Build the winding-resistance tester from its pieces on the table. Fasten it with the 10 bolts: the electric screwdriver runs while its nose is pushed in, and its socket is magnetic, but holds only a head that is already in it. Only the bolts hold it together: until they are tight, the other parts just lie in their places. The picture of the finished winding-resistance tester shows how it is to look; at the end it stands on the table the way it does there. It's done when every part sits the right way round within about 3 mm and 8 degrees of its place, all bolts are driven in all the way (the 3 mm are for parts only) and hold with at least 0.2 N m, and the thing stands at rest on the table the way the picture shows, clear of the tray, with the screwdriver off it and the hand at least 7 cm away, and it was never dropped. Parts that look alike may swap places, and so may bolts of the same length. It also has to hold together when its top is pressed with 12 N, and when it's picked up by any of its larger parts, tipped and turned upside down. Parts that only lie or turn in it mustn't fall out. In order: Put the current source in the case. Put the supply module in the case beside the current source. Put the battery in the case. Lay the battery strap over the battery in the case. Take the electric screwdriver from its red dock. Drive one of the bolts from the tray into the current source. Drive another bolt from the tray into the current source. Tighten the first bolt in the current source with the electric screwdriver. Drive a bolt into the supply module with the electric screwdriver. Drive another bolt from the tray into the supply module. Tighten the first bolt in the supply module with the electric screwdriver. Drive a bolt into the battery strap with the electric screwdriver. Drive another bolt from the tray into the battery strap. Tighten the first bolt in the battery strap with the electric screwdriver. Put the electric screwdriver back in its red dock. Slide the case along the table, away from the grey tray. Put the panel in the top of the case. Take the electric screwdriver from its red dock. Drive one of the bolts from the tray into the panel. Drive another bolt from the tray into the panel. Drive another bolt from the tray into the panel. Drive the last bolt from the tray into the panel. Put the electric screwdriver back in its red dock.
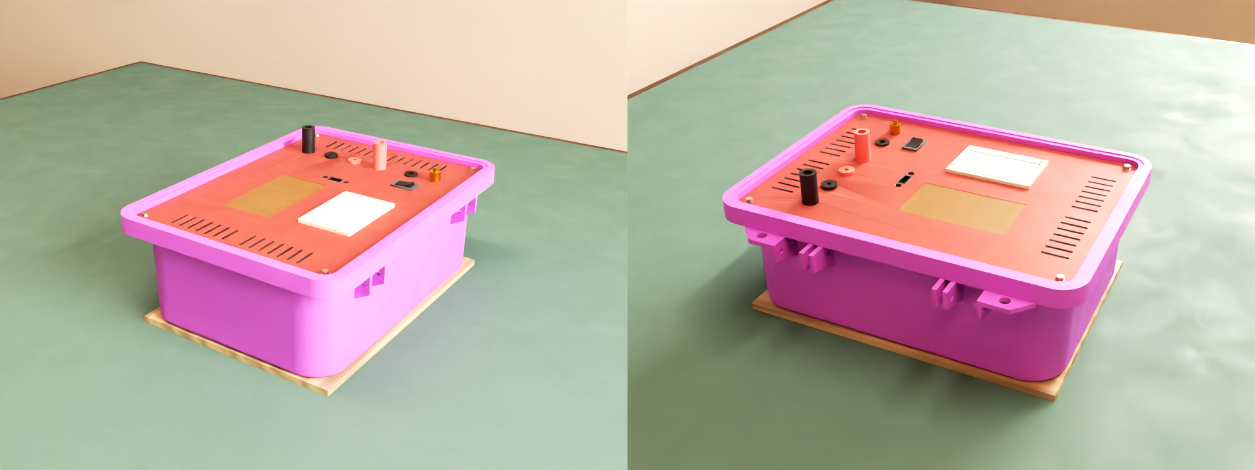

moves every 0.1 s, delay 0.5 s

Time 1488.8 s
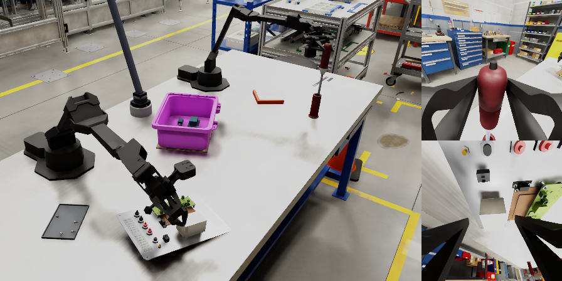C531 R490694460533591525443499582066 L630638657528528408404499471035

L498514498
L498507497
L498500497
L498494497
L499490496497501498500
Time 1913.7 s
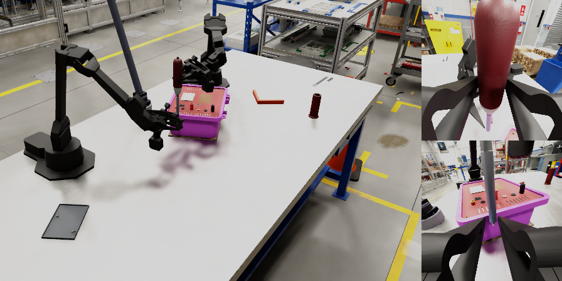C531 R475683593532532589594503465018 L473649590424530442439498579035

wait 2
R502493500
R500490496 L499477502
R498488492 L498474502495500501500
R496485483
R494483474500501496500 L498472503
R494486464496500492500 L498466507494500501500
R495491456491499487494 L498460512493500501500
R498495446484497480500 L499456522
R501499437478495475500 L499451532494499501500
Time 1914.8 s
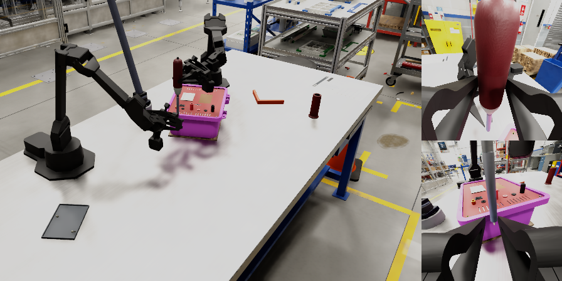C531 R475683592532533589594503465018 L473649590424530442439498579035

R502501431473494473500 L499450544
R502503427470492472500 L499453554496499502500
R499503427469491473500 L499458562497499501500
R496504427468489474500 L500462567498498501500
R491505427468488476500 L499467569498499501500
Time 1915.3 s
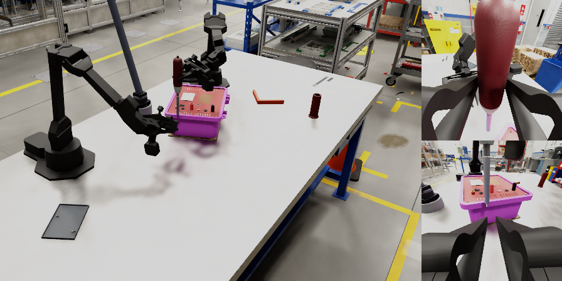C531 R472682578534538586594488468012 L473648593424530442439499579035

R487507427468487479500 L499471570498499500500
R482509428469485482500 L497476570
R480511428469483485500 L496479570
R479511428469481487500 L495482570496500500500
R478511428470480489500 L496485570495500500500
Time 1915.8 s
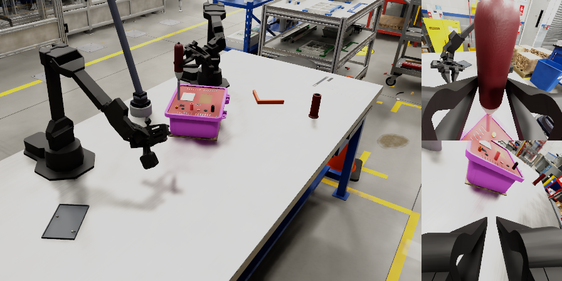C531 R469687551539558571586450493012 L473640613425532443439496579035

R475511429471479491500 L496489569
R472510431471478494500 L497493567495499500500
R469509432472477496500 L496498563
R468509432473476498500 L497502557
R466509433474475500500 L498508545
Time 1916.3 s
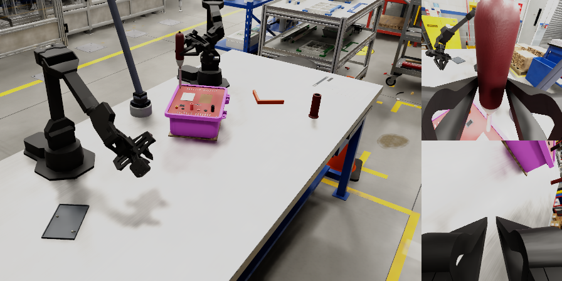C531 R459694525538576552572440536012 L472638639425534443439496579035

R465509433475474501500 L499511533
R463508434477472503500 L499510519
R461508434479471505500 L499507510
R459509435480471507500 L500501503498499502500
R459509436481470508500
